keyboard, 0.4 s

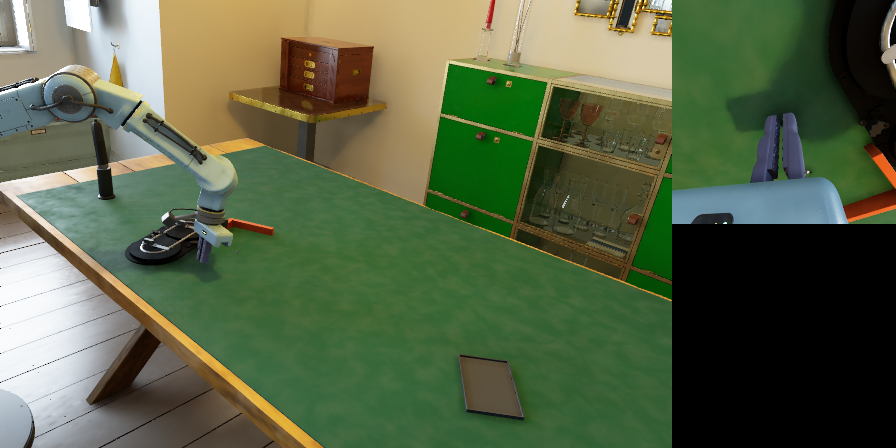R -264 610 1096, -16 98 -14, -66 -1 75, 5. Base. Camera 640, 3 42 91, 100 -8 0

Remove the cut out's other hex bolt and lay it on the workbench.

> f9 x5
